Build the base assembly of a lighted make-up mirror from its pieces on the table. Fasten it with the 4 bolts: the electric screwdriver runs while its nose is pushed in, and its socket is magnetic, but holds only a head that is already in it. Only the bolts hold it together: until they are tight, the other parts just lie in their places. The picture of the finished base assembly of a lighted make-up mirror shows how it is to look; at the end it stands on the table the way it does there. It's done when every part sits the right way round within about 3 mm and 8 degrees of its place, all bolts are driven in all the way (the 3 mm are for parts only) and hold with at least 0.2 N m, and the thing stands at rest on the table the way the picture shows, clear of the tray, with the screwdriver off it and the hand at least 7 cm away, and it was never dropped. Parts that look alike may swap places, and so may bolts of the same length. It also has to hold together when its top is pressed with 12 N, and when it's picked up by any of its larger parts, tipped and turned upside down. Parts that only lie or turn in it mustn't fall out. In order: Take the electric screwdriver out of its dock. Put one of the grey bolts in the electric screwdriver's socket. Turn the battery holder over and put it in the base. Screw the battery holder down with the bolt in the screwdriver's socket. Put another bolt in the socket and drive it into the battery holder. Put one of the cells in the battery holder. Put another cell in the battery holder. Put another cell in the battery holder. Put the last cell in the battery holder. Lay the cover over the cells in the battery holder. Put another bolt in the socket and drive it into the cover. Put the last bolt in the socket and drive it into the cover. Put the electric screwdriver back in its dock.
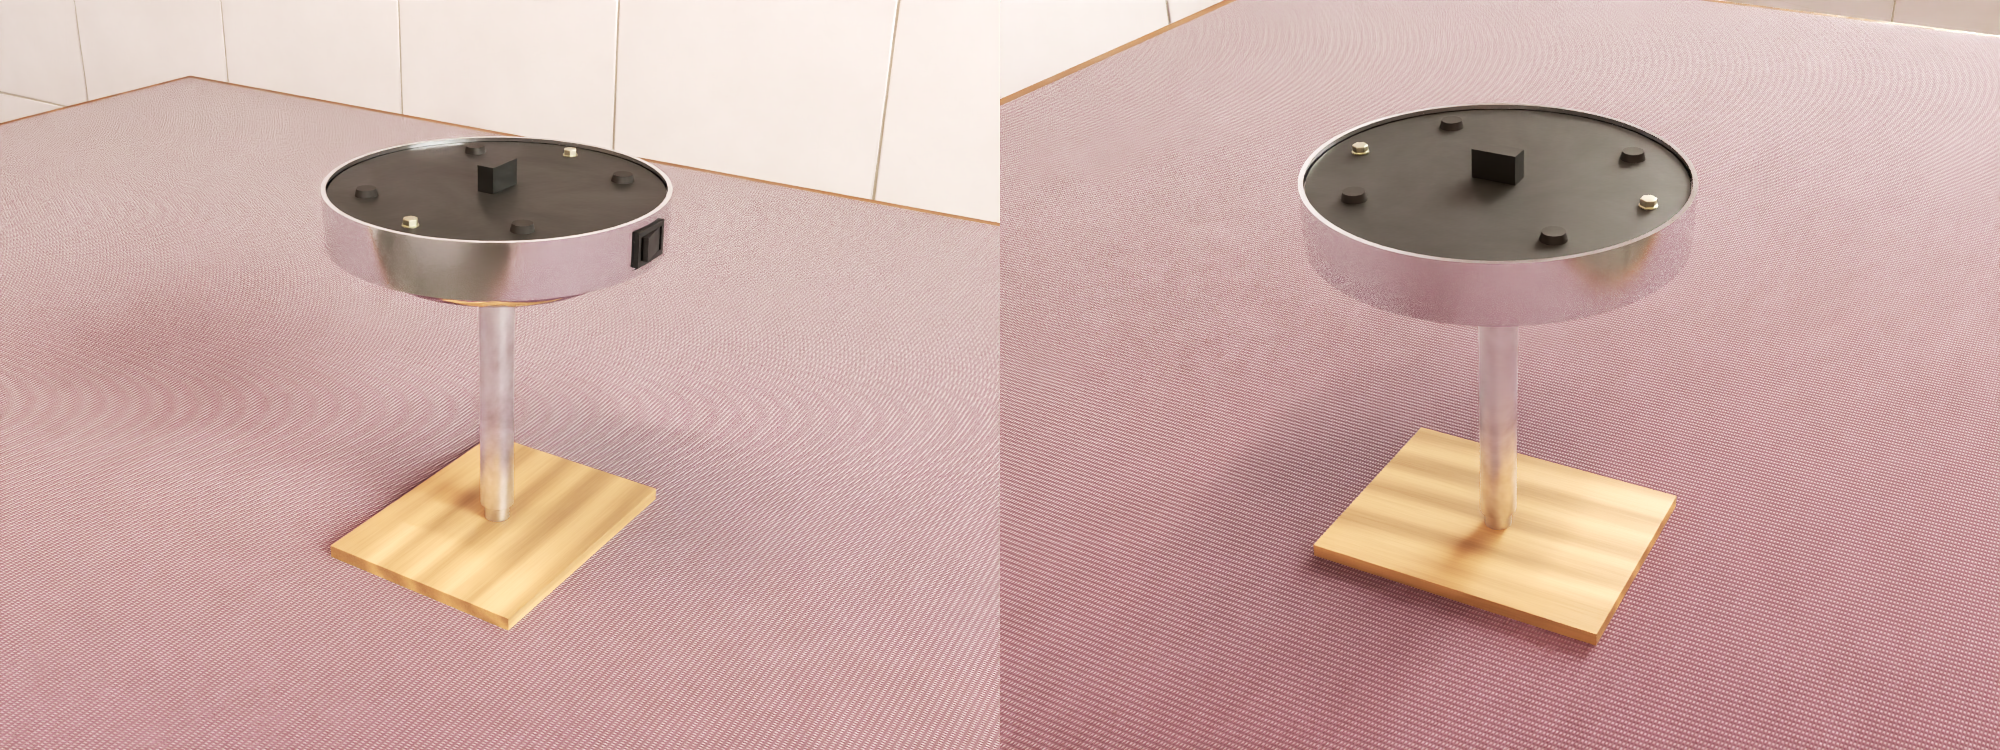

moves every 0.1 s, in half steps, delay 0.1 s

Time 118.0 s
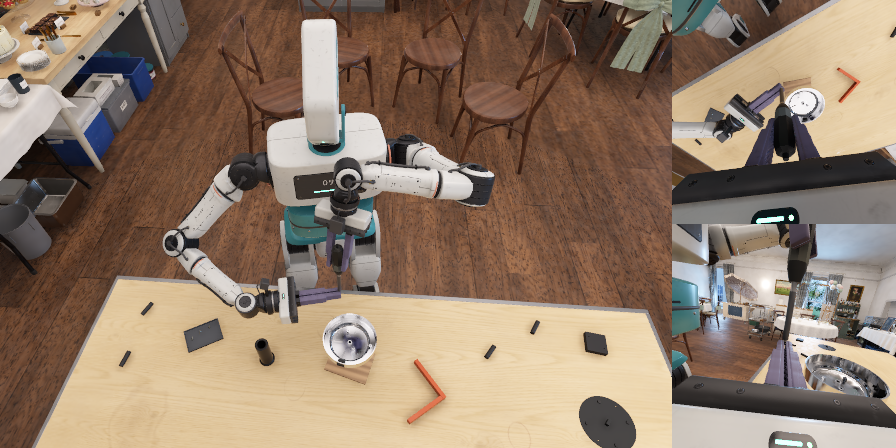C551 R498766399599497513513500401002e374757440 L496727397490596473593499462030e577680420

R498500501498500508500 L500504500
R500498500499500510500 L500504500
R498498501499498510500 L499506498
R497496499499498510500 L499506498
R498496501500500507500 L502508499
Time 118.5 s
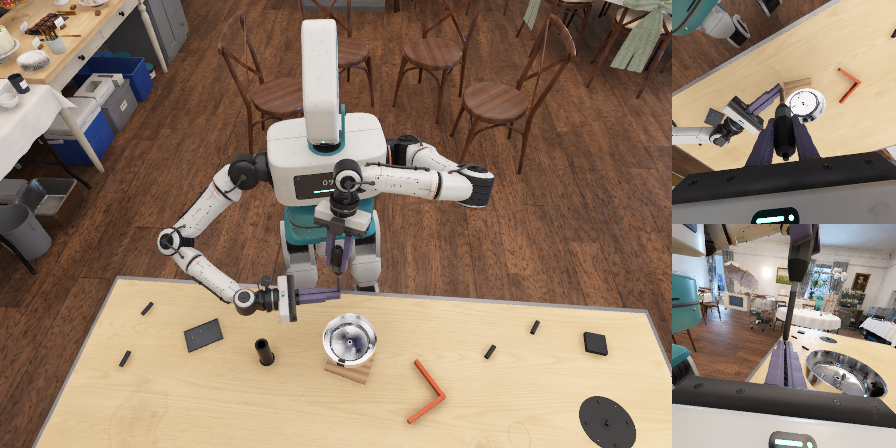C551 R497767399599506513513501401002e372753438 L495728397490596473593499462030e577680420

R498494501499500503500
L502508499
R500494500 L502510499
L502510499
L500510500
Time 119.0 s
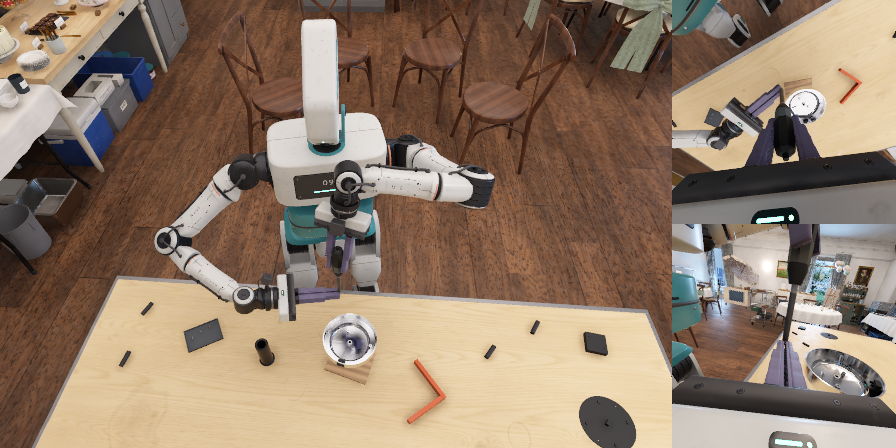C551 R497767399599510513513501401002e371751437 L496729397490596473593499463030e577681420

R504496502500500493500 L500510500
R505494504502500480500
R504494502503500475500e523550526 L500506500
L500502500
L502498499
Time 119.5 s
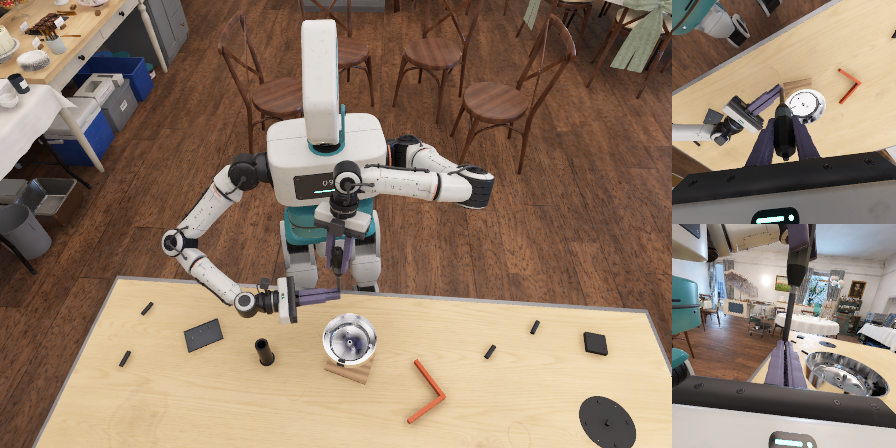C551 R497767399599498513513501401003e374757440 L496729397491596473593499463030e577681419

R501496502 L502494499
L503496501
L500498500
hold
hold
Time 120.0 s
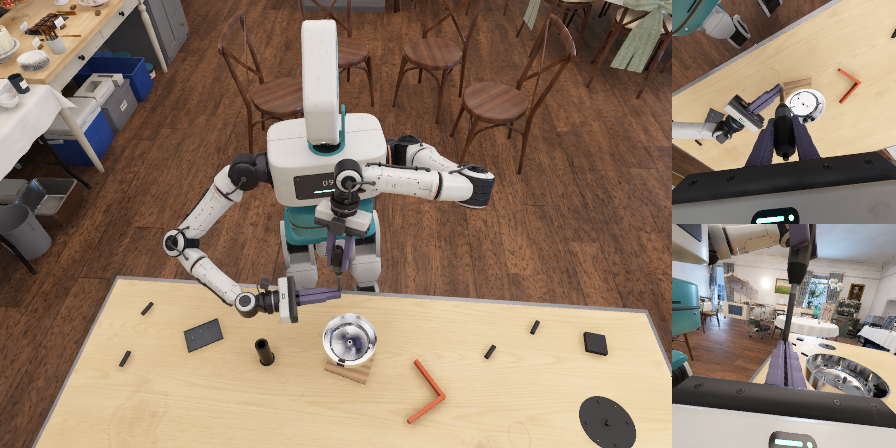C551 R498767399599498513513501401002e375758440 L496728397490596473593499462030e577681420

hold
hold
hold
hold
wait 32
R500500500499500498512
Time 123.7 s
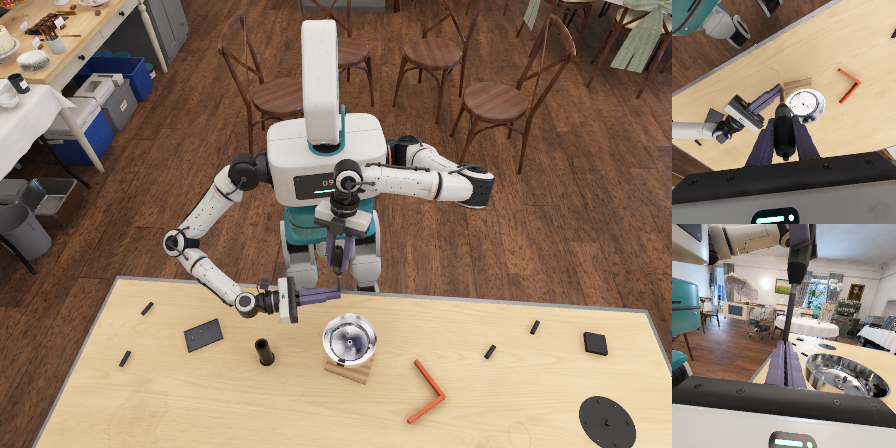C551 R498767399599498513513501401002e375758440 L496728397490596473593499462030e577681420

hold
hold
hold
hold
hold
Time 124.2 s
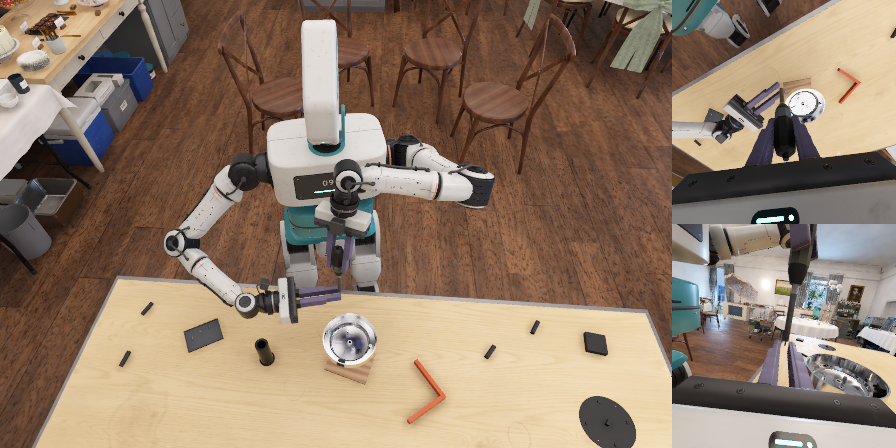C551 R498767399599497513513500401014e375758441 L496728397490596473593499462030e577681420

hold
L500494500
L500490500
L500484500
L499478503
R489498497500500504500 L499476503
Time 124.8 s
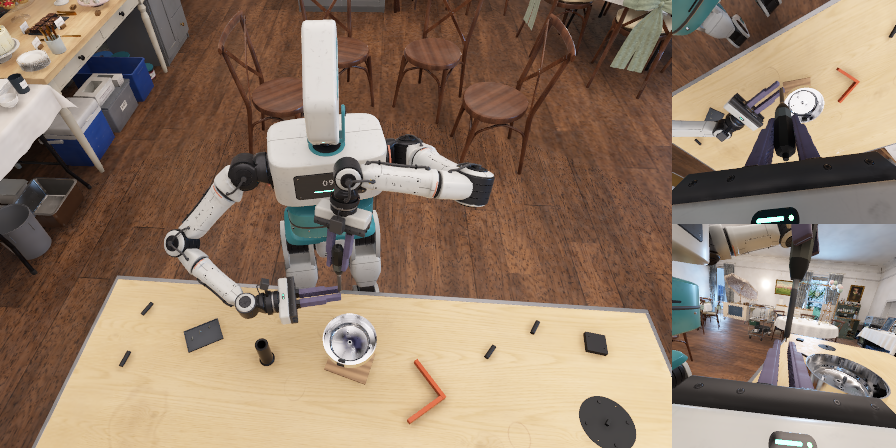C551 R498767399599497513513500401014e375758441 L496726397490596473593499462030e577680420

R474498495499500510500 L500478500
R462498495498500513500 L502486499
R457498496498500515500
R463498497498500513500
R473498498499500510500 L500498500
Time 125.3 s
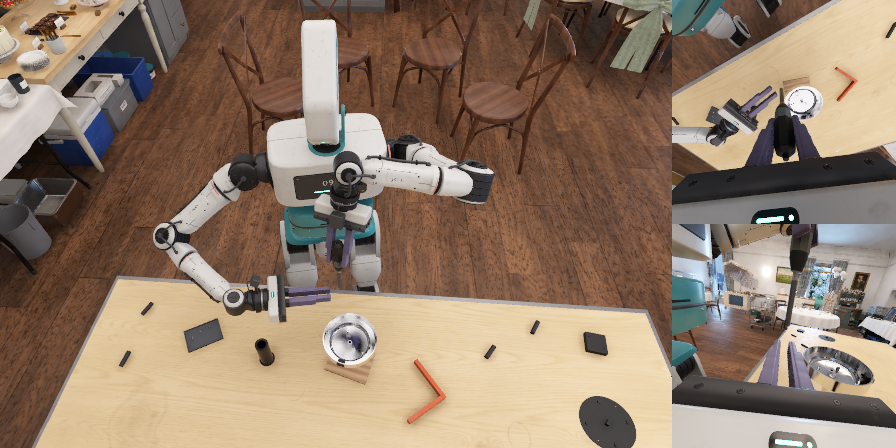C551 R489766398599508512513500401014e369751441 L496722397490596473593499462030e576678421

R486498500
hold
hold
hold
hold
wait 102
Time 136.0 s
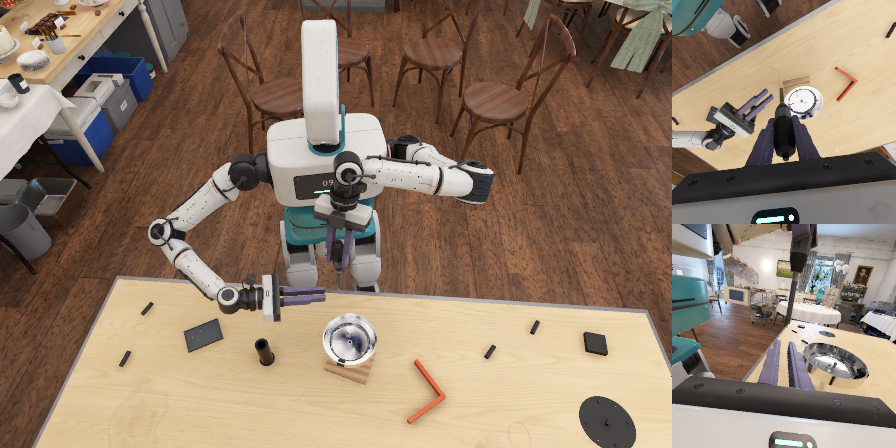C551 R487766398599511513513501401014e366747442 L496722397490596473593499462030e576678421

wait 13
R496502498499500503505 L503498501
R478506488499500506500 L520498502
R458510474501500509513 L542498502
R439516458500502514500 L565498502
R425520448499504517508 L584498502e574516536
R419524445499504517500 L593498501
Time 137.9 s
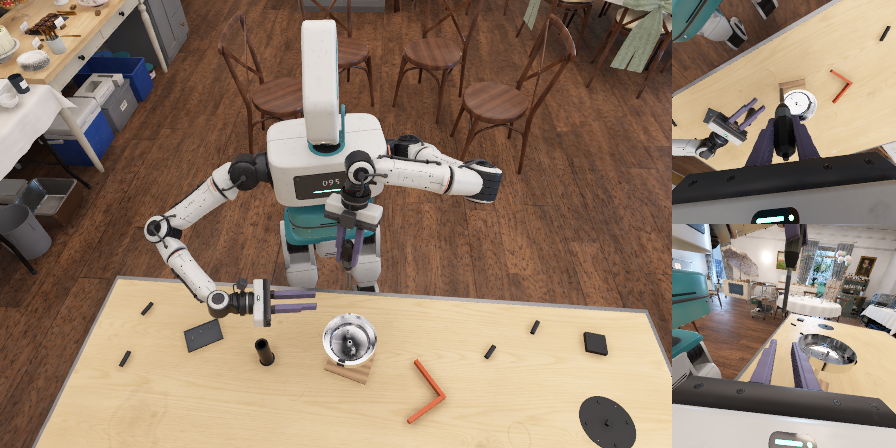C551 R478768392598518512512501401027e364743442 L504722397490596473593499462030e584680423

R416524449500502519509 L594500503
R416526451498504520500 L595500505
R417528453498504520508 L593498506
R418534452500504519500 L591498507
R421538448500504519509 L588496504
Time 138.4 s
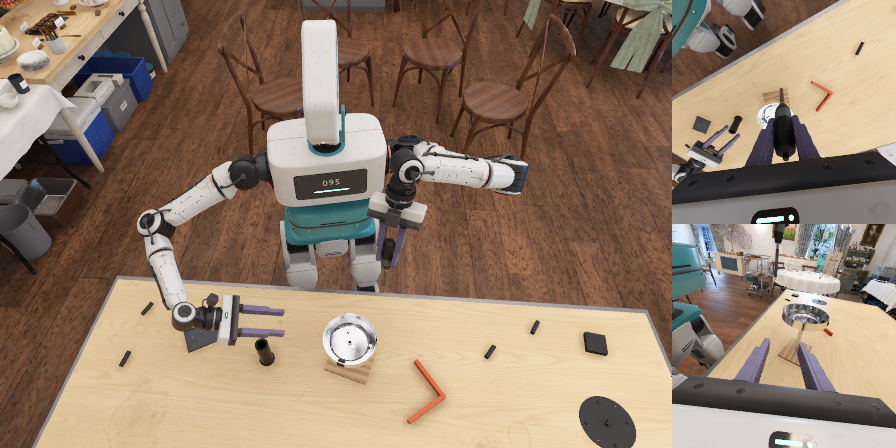C551 R455775379593535508508502400052e362737441 L530722398490596473593499462030e605688437

R421544453498504520500 L589498503e550524565
R422548459498504520508e507496484 L591500502500502500500
R425550459498506520500 L578498501
R425552455497506518508 L564500500
R422560454497506518500 L545500500
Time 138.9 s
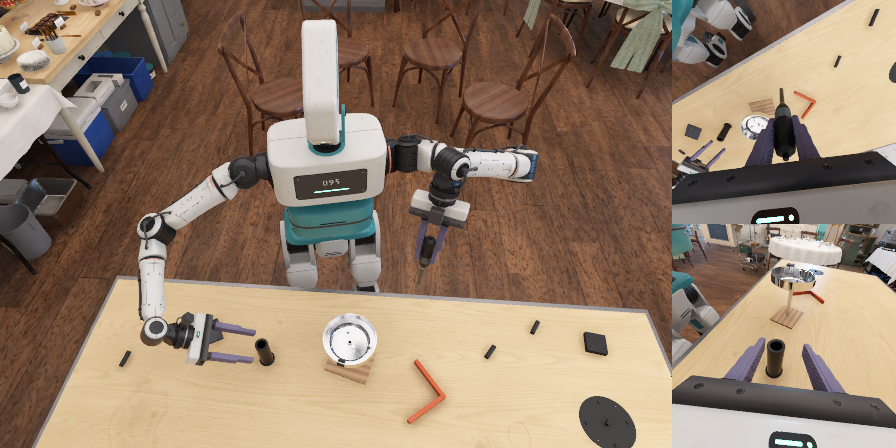C551 R433787366586551504503502400069e364737436 L554722399489596473592500461030e618695454

R423560456498506520506 L530498503
R431552461499504517500 L515498502
R443540465498504515503
R458528474498504513500
R473518484498504508500
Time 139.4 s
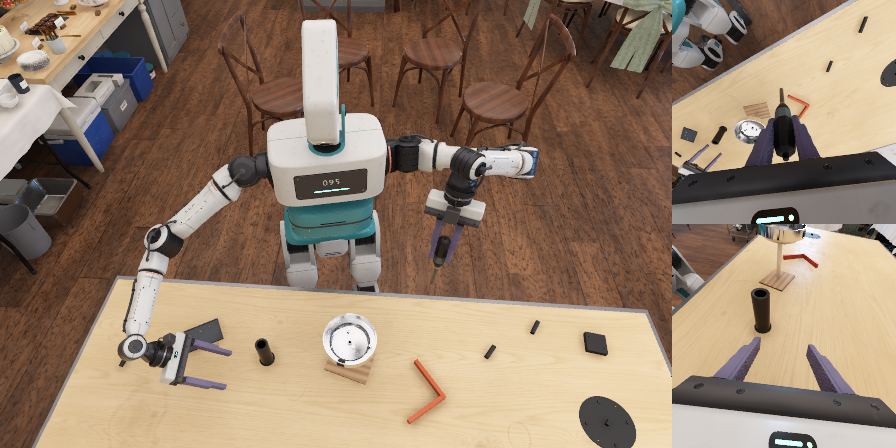C551 R414801355578563500499501400086e371740428 L561722399489596473592499461030e621697459

R488510491
R495502496499500503500
hold
hold
hold
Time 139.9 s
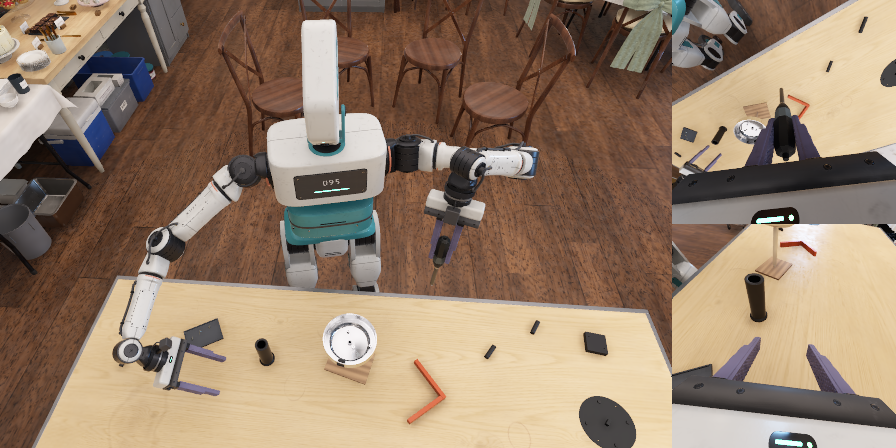C551 R410804353575566499498501400086e372740426 L561722399490596473592499461030e621697459

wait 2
B500500501
R505500497 L502498503500498500500 B500500506
R515500493500498500500 L508498509500496500500 B500500514
R525500487500494500500 L516498514500496500500 B500500522
R531500485500494500500 L521498518500494500500 B500500529
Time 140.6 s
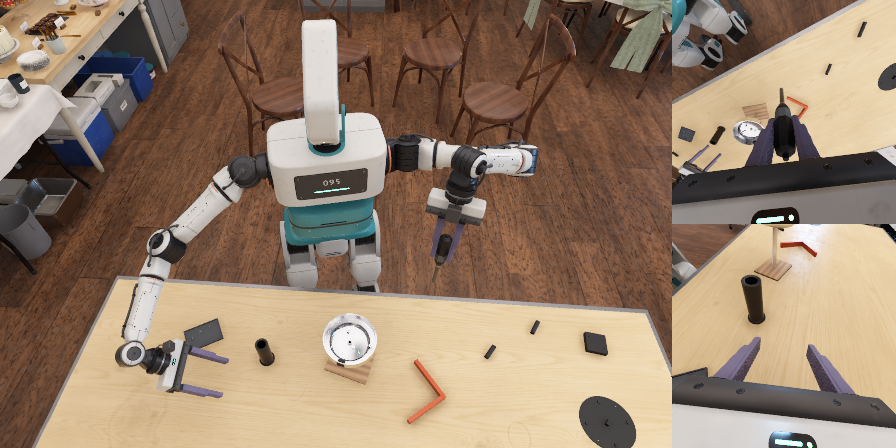C551 R414804350575566500500501400086e374741423 L564722401491596473594499465030e622698462

R534500486500494500500 L521500518500494500500 B500500535
R532500487500494500500 L519498519500494500500 B500500542
R532498487500494500500 L517498520500494500500 B500500549
R531500490500494500500 L514498519500494500500 B500500555
R531500493498494501500 L514498519500494500500 B500500560
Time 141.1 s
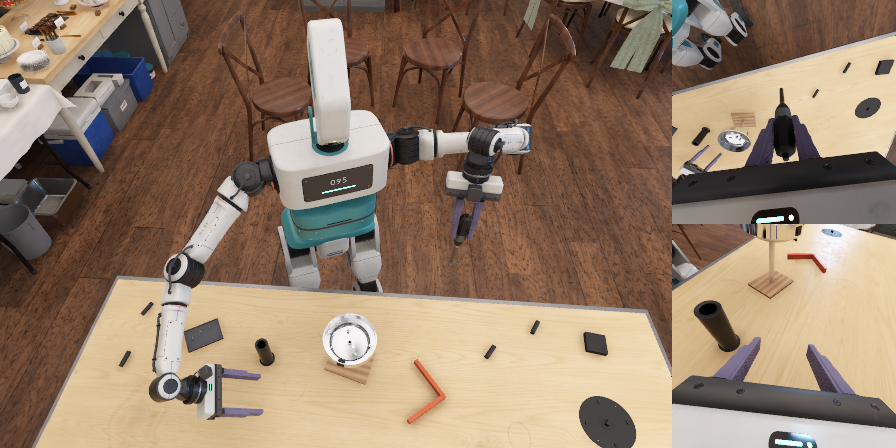C551 R444804338574566516521501402086e393742401 L580722419496596471599499484030e625699488

R529500494498494501500 L512498519500494500500 B500500565
R526500496500496500500 L509498518500494500500 B500500570
R524500497500496500500 L508498516 B500500574
R521500499 L505498516500496500500 B500500577
R517500501498498501500 L504498514 B500500579
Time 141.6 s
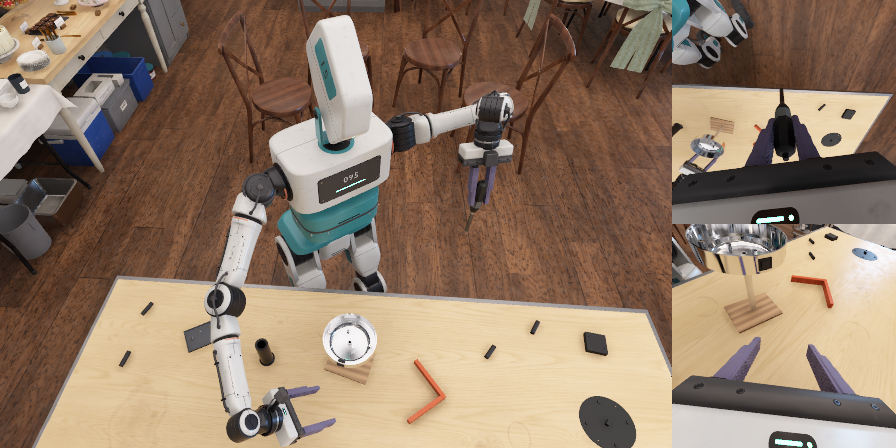C551 R492804332565566537549501413086e427742378 L597722450505596471599499514030e620701528

R513500502498498501500 L502498511 B500500581
R510500501500498500500 L503498508500498500500 B500500582
R508500502500498500500 L501498506 B500500582
R506500501 B500500582
B500500581
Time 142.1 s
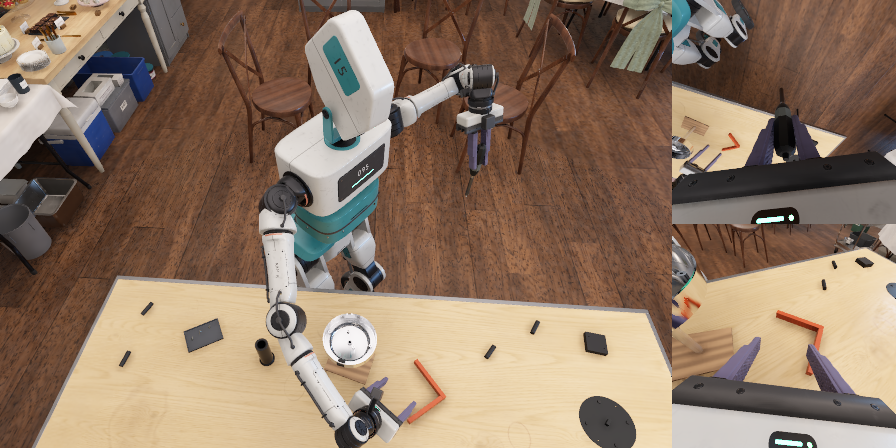C551 R543804343549566557575501434086e468741365 L605722488514596474589499546030e601701570

R499500498 B500500580
R495500496 L500498496 B500500577
R491500494500502500500 L500498493 B500500574
R488500491500504500500 L501498490502502499500 B500500571
R486500490 L503498489502504499500 B500500566
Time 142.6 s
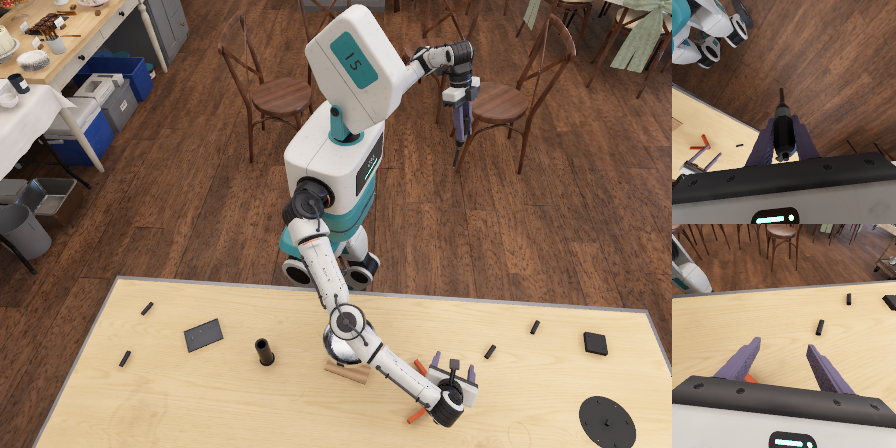C551 R584804365530566569591501459086e506741365 L600722522521596480571499570030e573701599

R485500488500504500500e478494488 L503498486500504500500 B500500561
R485500483500506500500 L507498484498504501500 B500500556
R484498482 L507498481500504500500 B500500550
R480500479502504499500 L507500481500504500500 B500500543
R479500478500506500500 L509500480500506500500 B500500537
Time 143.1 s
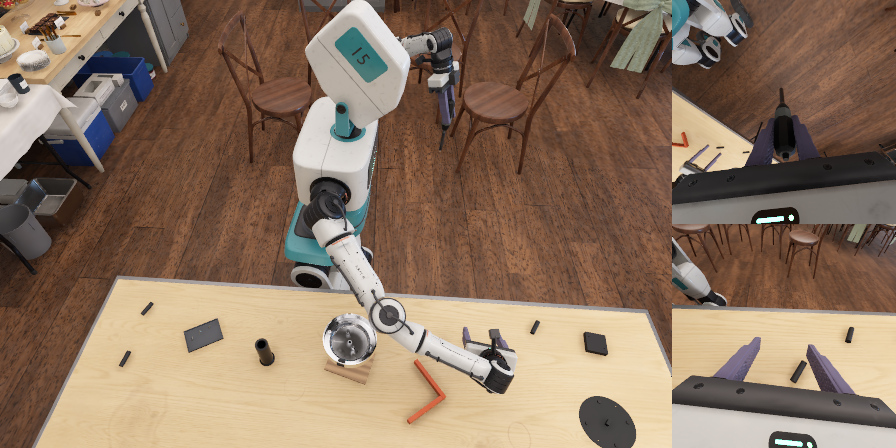C551 R606804386516566573597501477086e528741368 L592722543525596484556499583030e549700614

R479500473500506500500 L511498479500506500500 B500500530
R480500475500506500500 L512498478500506500500 B500500523
R477502474500506500500 L512498478500506500500 B500500515
R478500472502508499500 L513498475500506500500 B500500508
R477498470502508499500 L513498475500506500500 B503500502
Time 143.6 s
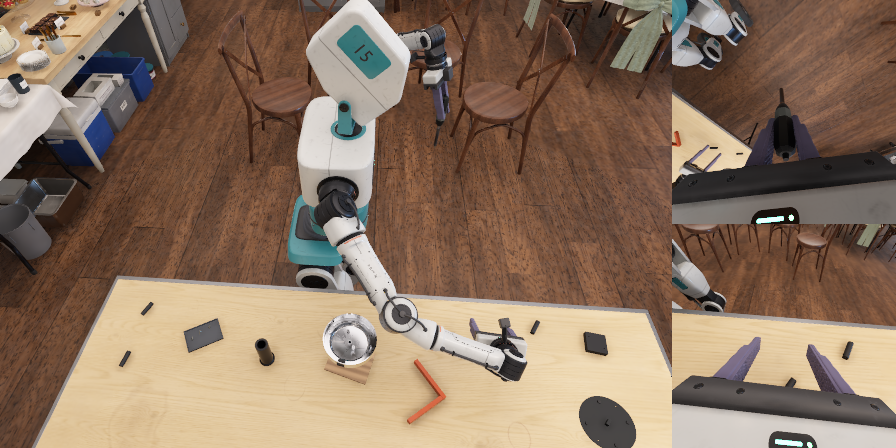C551 R611804392513567574598501482086e533741368 L589722549525596485552499585030e541699616

R480500475500506500500 L511498479500506500500 B511500500
R488502484 L508498486500504500500 B521500499
R496502493 L507500493500502500500 B532500500
B541500500
B549500500
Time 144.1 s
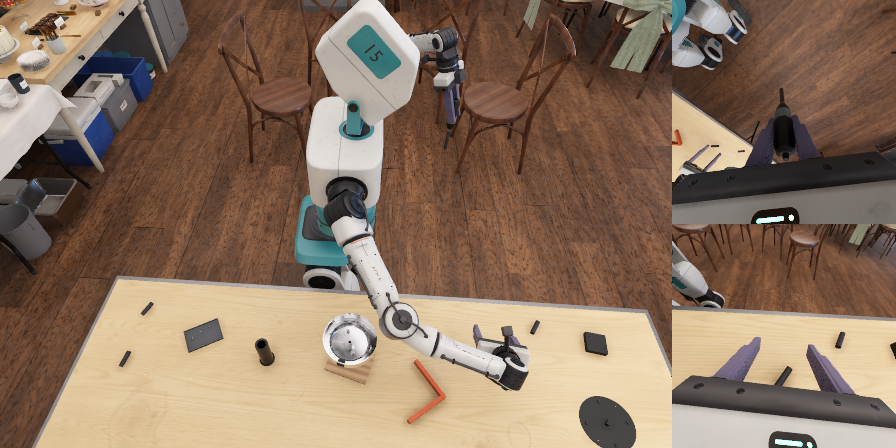C551 R615804386516566573598500478086e536740363 L599722544525596485556499583030e553698613

B556500500
B561500500
B564500500
B566500499
B566500499
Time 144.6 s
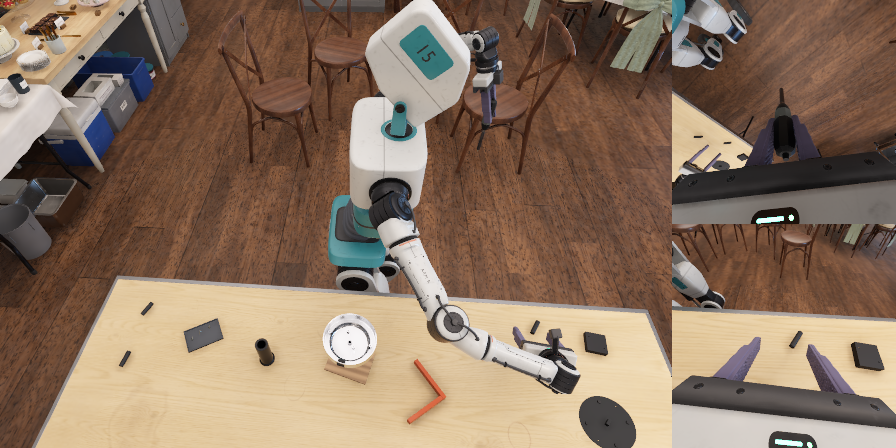C551 R646804384516566573598500478086e567740361 L631722541525596484556499583030e584698611

B564500500
B561500500
B556500500
B550500500
B542500500
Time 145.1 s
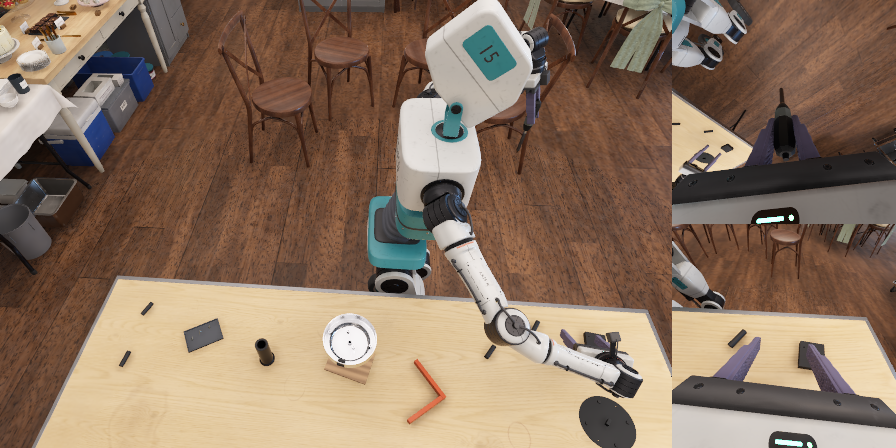C551 R681804381516566573598501478086e601740359 L665722539525596484556499583030e619698609

B533500500
B523500500
R497498499 B512500500
hold
hold
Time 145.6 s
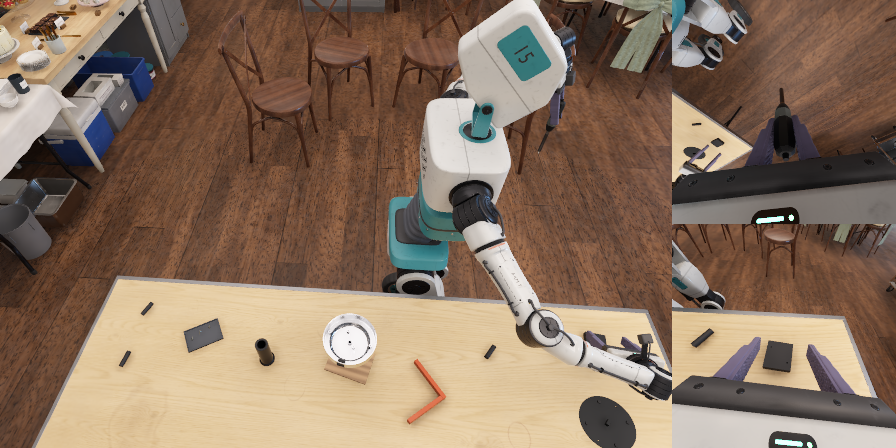C551 R697804380516566573598501478086e617740358 L682723538524596484556499583030e635698608

hold
hold
hold
hold
hold
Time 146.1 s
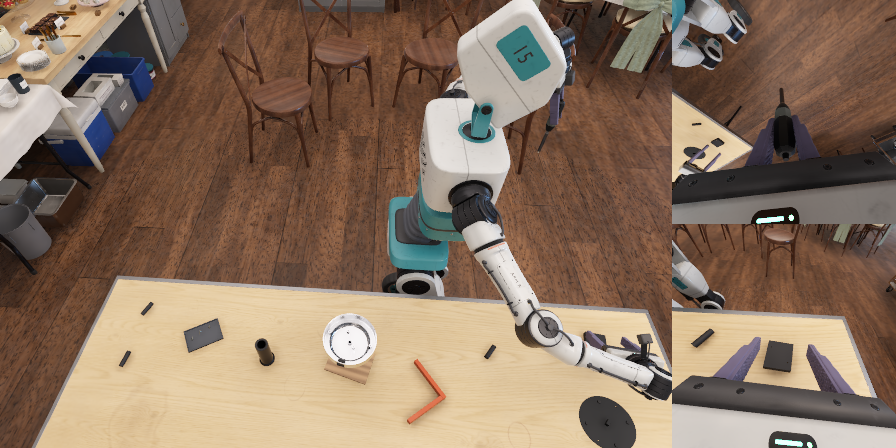C551 R696804380516566573598500478086e617740358 L681722538525596484556499583030e635698608

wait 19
R499502498
R494510487500502500500
R491518478500504500500
R491518478
R492512484500502500500
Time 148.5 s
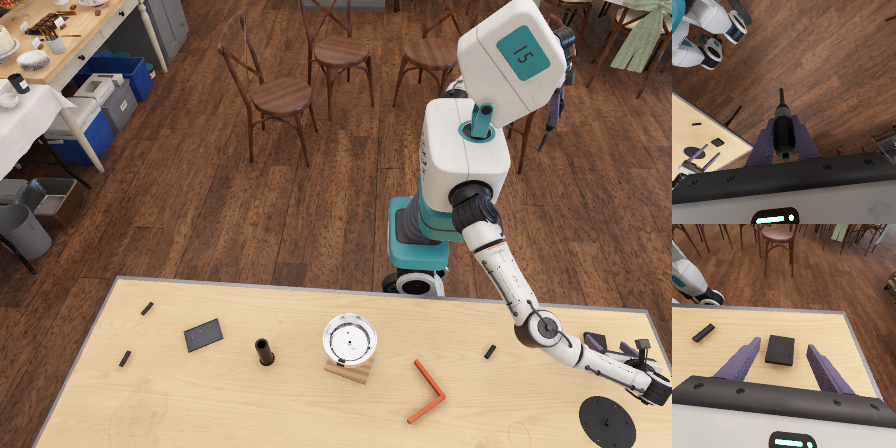C551 R695806377517566573597501476086e617740358 L681722538525596484556499583030e635698608

R496506490
hold
hold
hold
hold
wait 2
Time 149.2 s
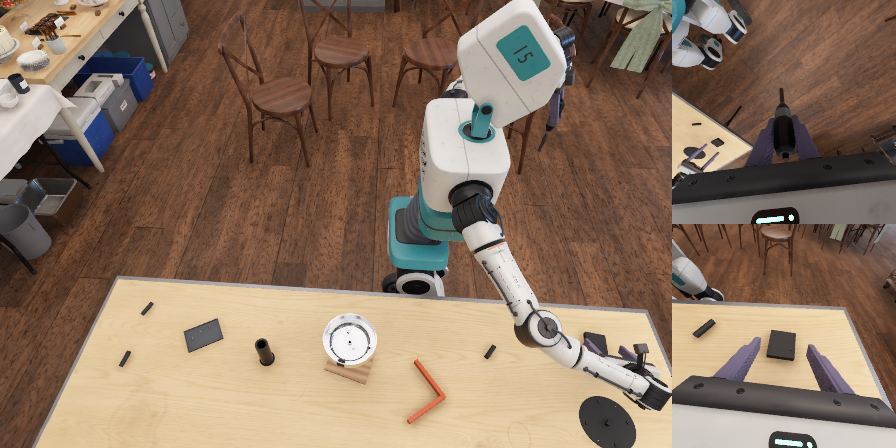C551 R694807375518566573597500476086e617741358 L681722538525596484556499583030e635698608

hold
hold
hold
hold
hold
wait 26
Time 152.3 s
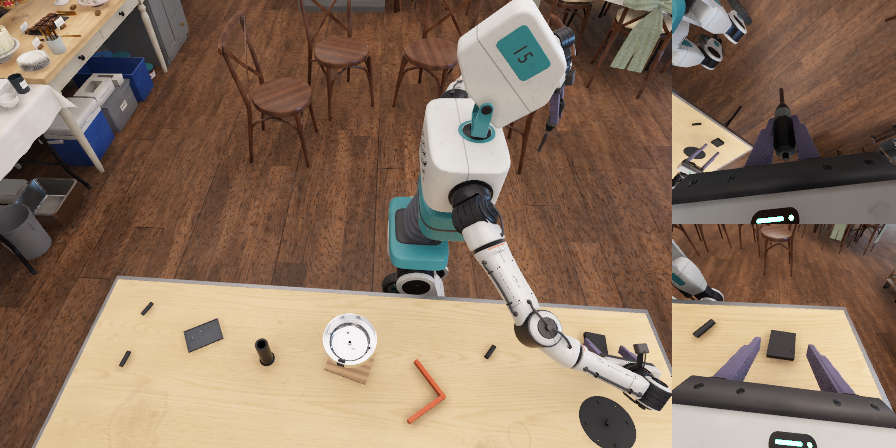C551 R694807375518566573597500476086e617741358 L681722538525596484556499583030e635698608

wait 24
R498500501500500500493
R500510507
R502526518500502500492
R502532522
R504526521
R505518520
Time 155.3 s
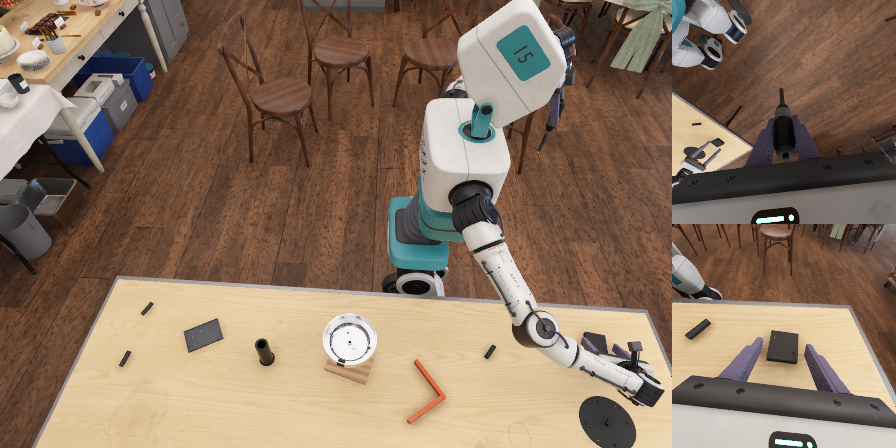C551 R695813379518566573597501475078e616743359 L681722538525596484556499583030e635698608

R503516520
R501512513
hold
hold
hold
hold
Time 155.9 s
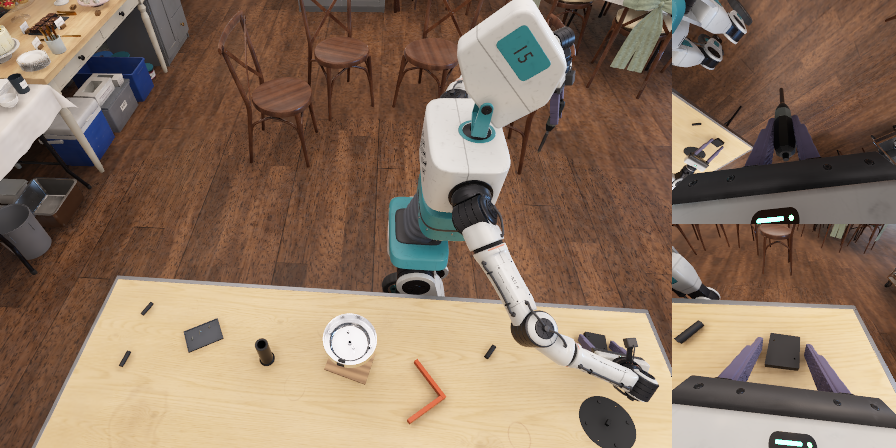C551 R695816383518566573597501475078e617745360 L681722538525596484556499583030e635698608

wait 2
R500500500500500500497
R500500500500500500497
hold
R500500500500500500497
R500500500500500500497
R500500500500500500497
R500500500500500500497
